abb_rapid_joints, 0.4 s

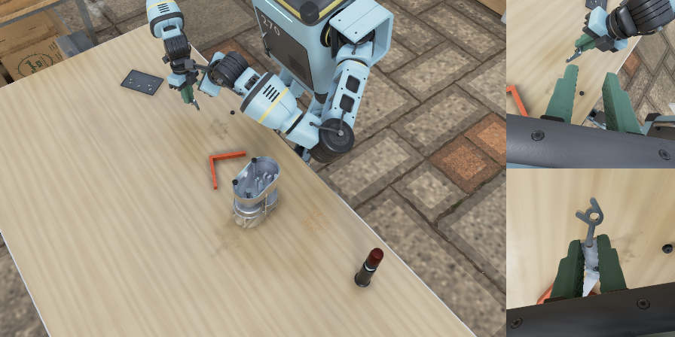R joints 104 43 -113 117 -103 57 145, 394 -146 116, 3 20 -98, -93 -36 -10, 15. L joints 93 40 -60 113 103 -70 18, 426 43 386, 1 -71 -70, -80 -43 43, 26. Torso joints 480. Base. Camera 878 887 1327, -33 -44 -83, -80 60 0
T_ROB_R: MoveAbsJ [103.7,42.7,-113.5,116.8,-102.8,57.0,144.7], vmax, fine, tool0;
T_ROB_R: g_MoveTo 14.7;
T_ROB_L: MoveAbsJ [92.6,40.2,-60.3,113.4,102.7,-69.9,18.2], vmax, fine, tool0;
T_ROB_L: g_MoveTo 26.2;
Set_torso [480.3];
Set_base [0.0,0.0,0.0];

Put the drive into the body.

T_ROB_R: MoveAbsJ [103.8,47.7,-101.9,115.3,-75.3,51.4,142.6], vmax, fine, tool0;
T_ROB_R: g_MoveTo 0.4;
T_ROB_L: MoveAbsJ [102.1,35.7,-65.4,112.8,99.1,-77.0,50.6], vmax, fine, tool0;
Set_base [0.0,0.1,0.0];
